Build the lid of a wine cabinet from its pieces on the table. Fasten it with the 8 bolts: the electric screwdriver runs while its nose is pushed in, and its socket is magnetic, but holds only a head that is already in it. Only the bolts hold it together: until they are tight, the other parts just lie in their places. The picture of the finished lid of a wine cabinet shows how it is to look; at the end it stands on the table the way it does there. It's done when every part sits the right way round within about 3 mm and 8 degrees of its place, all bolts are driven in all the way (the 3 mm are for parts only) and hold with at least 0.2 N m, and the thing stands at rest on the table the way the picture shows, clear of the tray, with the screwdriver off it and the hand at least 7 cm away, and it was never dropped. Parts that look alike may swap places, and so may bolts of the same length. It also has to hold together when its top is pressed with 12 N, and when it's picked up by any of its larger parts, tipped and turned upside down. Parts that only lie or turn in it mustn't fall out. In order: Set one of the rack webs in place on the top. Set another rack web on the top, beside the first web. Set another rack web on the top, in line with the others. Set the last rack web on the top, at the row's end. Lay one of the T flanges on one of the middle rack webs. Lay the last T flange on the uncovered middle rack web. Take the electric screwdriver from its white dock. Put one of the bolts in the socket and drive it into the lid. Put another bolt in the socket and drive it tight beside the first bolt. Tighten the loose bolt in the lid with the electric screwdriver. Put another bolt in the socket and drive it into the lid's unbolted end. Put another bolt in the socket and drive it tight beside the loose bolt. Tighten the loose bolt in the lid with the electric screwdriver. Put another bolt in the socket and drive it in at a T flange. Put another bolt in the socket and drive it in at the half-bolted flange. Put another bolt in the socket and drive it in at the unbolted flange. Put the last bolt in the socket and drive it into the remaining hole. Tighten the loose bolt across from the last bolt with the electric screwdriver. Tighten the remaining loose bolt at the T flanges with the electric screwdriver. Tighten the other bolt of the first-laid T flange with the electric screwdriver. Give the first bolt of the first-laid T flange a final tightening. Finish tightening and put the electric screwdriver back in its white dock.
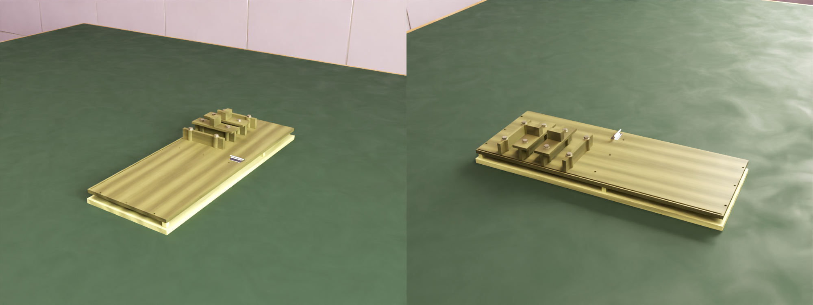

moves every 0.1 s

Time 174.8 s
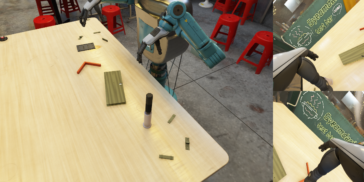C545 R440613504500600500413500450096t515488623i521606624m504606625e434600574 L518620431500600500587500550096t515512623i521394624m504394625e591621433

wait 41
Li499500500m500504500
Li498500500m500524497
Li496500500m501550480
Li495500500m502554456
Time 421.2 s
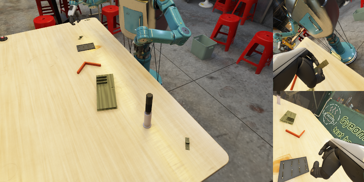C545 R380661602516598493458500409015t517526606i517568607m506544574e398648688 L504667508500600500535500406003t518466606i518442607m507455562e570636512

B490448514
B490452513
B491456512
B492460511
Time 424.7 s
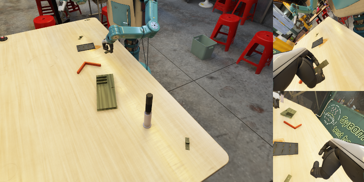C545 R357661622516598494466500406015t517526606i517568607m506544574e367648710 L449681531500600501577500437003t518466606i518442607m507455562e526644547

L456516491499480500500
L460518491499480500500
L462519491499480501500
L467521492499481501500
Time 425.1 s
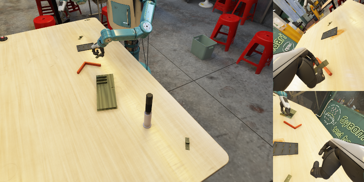C545 R357661622516598494466500406015t517526606i517568607m506544574e367648710 L432689527500600501592500461003t518466606i518442607m507455562e514646549

L474524494499483501500
L484524496500486500500
L493522498500491500500
L498515500499496501500
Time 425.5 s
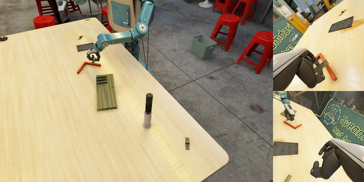C545 R357661622516598494466500406015t517526606i517568607m506544574e367648710 L424698525501600501598500479003t518466606i518442607m507455562e508649552

L500507500
hold
hold
hold
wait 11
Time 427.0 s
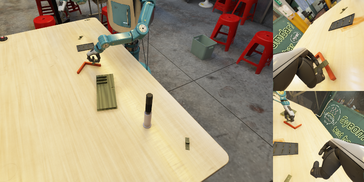C545 R357661622517598494466500406015t517526606i517568607m506544574e367648710 L424700525500600500598500480003t518466606i518442607m507455562e509650553

Li500503500
hold
L502502501502500499500
L505504505505500498500i501503498
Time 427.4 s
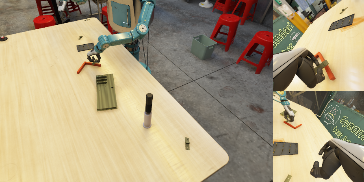C545 R357661622517598494466500406015t517526606i517568607m506544574e367648710 L425700526501600502598500480003t518466606i518442608m507455562e509650553

L506507507507501498500
L506509506508502498500
L504510504507501499500i500503499
L501509502
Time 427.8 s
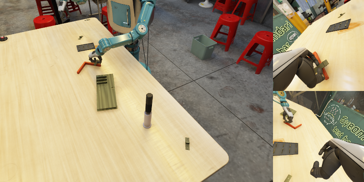C545 R357661622517598494466500406015t517526606i517568607m506544574e367648710 L427704528503599512598500479003t518466606i518442607m507455562e508651553

L500507502
hold
Lt500498499i500502500
Lt500499500i500501500
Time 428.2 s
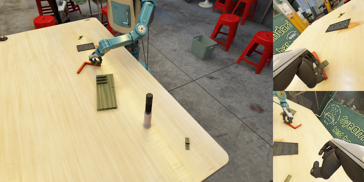C545 R357661622517598494466500406015t517526606i517568607m506544574e367648710 L427705529502599512598500479003t518466606i518442608m507455562e507652554

Lt500501500i500499500
Lt500502500i500498499
Lt500503501i500497500
Lt500503500i500497500
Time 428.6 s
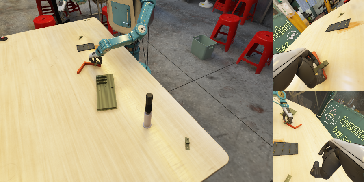C545 R357661622517598494466500406015t517526606i517568607m506544574e367648710 L427705529503599512598500479007t518469607i518439608m507455562e507652554

Lt500507500i499492500m500501504
Lt499508500i499492500m500501506
Lt499505500m500500506
Lm500500506
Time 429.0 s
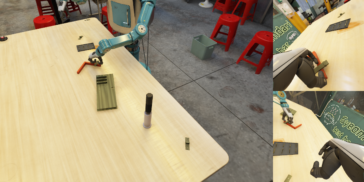C545 R357661622517598494466500406015t517526606i517568607m506544574e367648710 L427705529503599512598500479018t517476607i517431608m507456569e507652554

L500497500m500500506
L500490499
L500484499e503492494
L500481499
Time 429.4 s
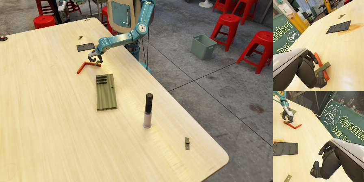C545 R357661622516598494466500406015t517526606i517568607m506544574e367648710 L427701528503599511598500479018t517476607i517431608m507456574e508650553

L500484500
L500491500
hold
hold
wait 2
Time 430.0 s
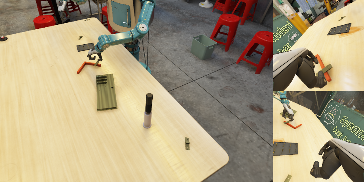C545 R357661622517598494466500406015t517526606i517568607m506544574e367648710 L427697528503599512598500479018t517476607i517431608m507456574e509649552

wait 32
Li499499501
Lt501503506i499494508
Lt501514515i497482516
Lt502525516i499471514
Lt499530510i500473506
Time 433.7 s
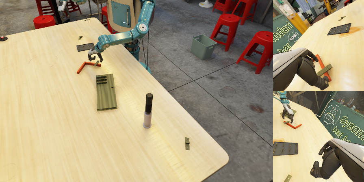C545 R357661622517598494466500406015t517526606i517568607m506544574e367648710 L427697528503599512598500479050t518495623i514405625m507456574e509649552

Lt498522502
Lt497511499i500494499
Lt498504499i500498500
hold
Lt500501500
hold
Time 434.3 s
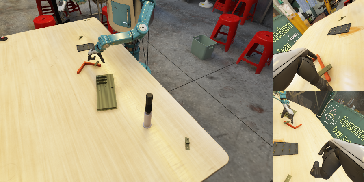C545 R357661622517598494466500406015t517526606i517568607m506544574e367648710 L427697528503599512598500479072t515512623i515394624m507456574e509649552

L500499500t500492501i500503501
L500496500499497499500t500489502i500508502
L500494501497492497500t500496501i500504501
L500495502494487496500t500485503i500516503m500500498
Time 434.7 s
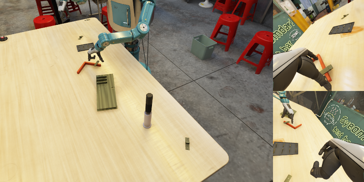C545 R357661622517598494466500406015t517526606i517568607m506544574e367648710 L427696528505599509599497486061t515504625i515401625m507456574e510648551

L500498502492484496500t501473502i501528503m500500497
L499499501492483495500t501464499i502536501m500500497
L499499501492483495500t501473497i502527499m500500497
L498499501492483495500t501482494i502518494m500500497
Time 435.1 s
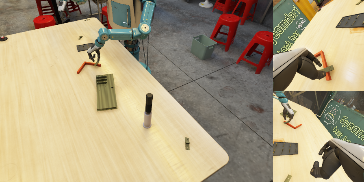C545 R357661622517598494466500406015t517526606i517568607m506544574e367648710 L427695528510599499599490511006t516468625i517438627m507456570e514649551

L499499501492483495500t499501499i498499498m500500504
L498499502492483495500t499512500i498488499
L498499501492483495500t499518501i498481501
L498500501492483495500t499519500i499482500
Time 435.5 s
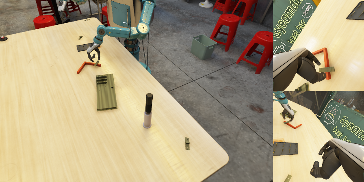C545 R357661622517598494466500406015t517526606i517568607m506544574e367648710 L427695529519598491592485537022t515479624i515427625m507456574e512650552

L498499501492483495500t500518500i500482500
L499499501492482495500t500518500i500483500
L499499502492482495500t500514500i500486500
L498500501492483495500t500509500i500492500
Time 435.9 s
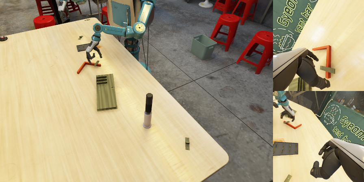C545 R357661622516598494466500406015t517526606i517568607m506544574e367648710 L426694529528595487578485560053t515499624i515406625m507456574e505651554

L498500501492483495500i500497500
L498500501492483495500
L499500501492483494500
L499500501492483494500
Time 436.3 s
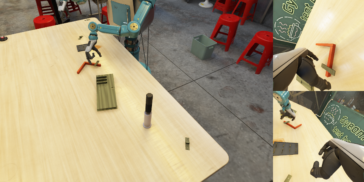C545 R357661622516598494466500406015t517526606i517568607m506544574e367648710 L426694529539591485560488579057t515502624i515405625m507456574e496650558

L499500501492483495500
L499500500492483495500e476493511
L498500500492483495500
L498501500491483495500
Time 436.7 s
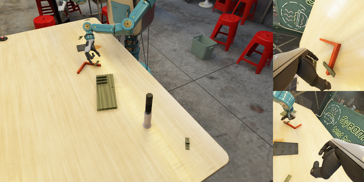C545 R357661622516598494466500406015t517526606i517568607m506544574e367648710 L426694529549586486537494593057t515502624i515405625m507456574e486648563

L498502500492484495500e473491516
L499506500494488496500
L499507500496493498500e486493509
L500506500498497499500
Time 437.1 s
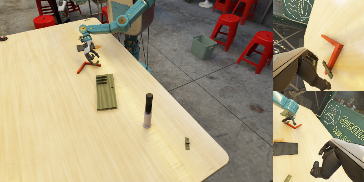C545 R356661622516598494466500406015t517526606i517568607m506544574e367648710 L426696529556582487523500597057t515502624i515405625m507456574e477645568

hold
hold
hold
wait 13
L500504500
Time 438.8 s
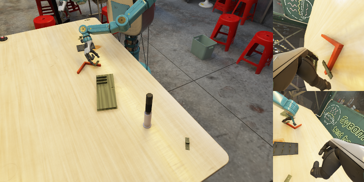C545 R357661622517598494466500406015t517526606i517568607m506544574e367648710 L426696529556582487522500597057t515502624i515405625m507456574e476644569

L500512500501501500500e499500501
L500516500
L500514499500501500500e498499502
L500509500
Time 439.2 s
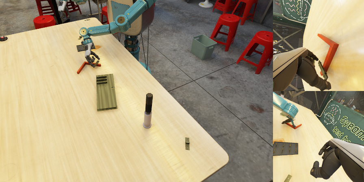C545 R357661622517598494466500406015t517526606i517568607m506544574e367648710 L426702529556582487523499597057t515502624i515405625m507456574e476645570

hold
L500501500
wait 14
Lt500496500i500504500
Lt500490500i500509500
